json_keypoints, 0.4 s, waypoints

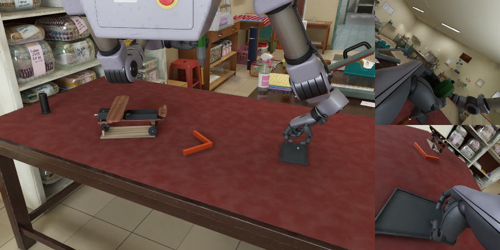R 432 -414 785, 0 0 -100, 40 92 0, 12, tips 15 27 108, 23 65 109, 5 44 74, -11 40 66, -27 38 59. L 459 -21 1163, -71 -70 -13, -67 72 -20, 27, tips 15 -25 124, 22 -67 126, 5 -67 125, -13 -66 122, -31 -62 110. Base. Camera -733 -234 1391, 88 20 -43, 21 -98 -1
{"right": {"points": [431.5, -414.1, 904.8, 425.3, -429.1, 784.8, 438.3, -399.5, 784.8], "thumb": [15.3, 27.3, 108.1], "index": [22.6, 65.3, 109.4], "middle": [5.0, 43.9, 74.2], "ring": [-11.3, 40.0, 65.8], "little": [-27.1, 37.8, 59.1]}, "left": {"points": [543.3, 62.5, 1178.9, 442.8, -4.2, 1158.7, 474.5, -38.0, 1168.2], "thumb": [15.4, -24.9, 124.2], "index": [22.3, -67.4, 125.6], "middle": [5.0, -66.8, 125.1], "ring": [-12.5, -66.4, 121.5], "little": [-31.1, -61.7, 109.6]}, "base": [0.0, 0.0, 0.000]}

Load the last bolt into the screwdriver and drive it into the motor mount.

{"right": {"points": [431.7, -414.0, 904.9, 425.6, -429.1, 784.9, 438.6, -399.3, 784.9], "thumb": [15.3, 27.1, 108.1], "index": [22.1, 65.4, 109.4], "middle": [5.0, 44.0, 73.4], "ring": [-11.5, 39.9, 65.2], "little": [-27.3, 37.6, 58.4]}, "left": {"points": [543.6, 62.5, 1179.7, 448.1, -9.5, 1160.9, 469.8, -32.7, 1167.4], "thumb": [19.6, -57.5, 111.3], "index": [21.3, -48.3, 119.6], "middle": [5.0, -57.4, 121.6], "ring": [-14.5, -63.3, 120.9], "little": [-32.1, -61.5, 109.6]}, "base": [0.1, 0.2, 0.000]}
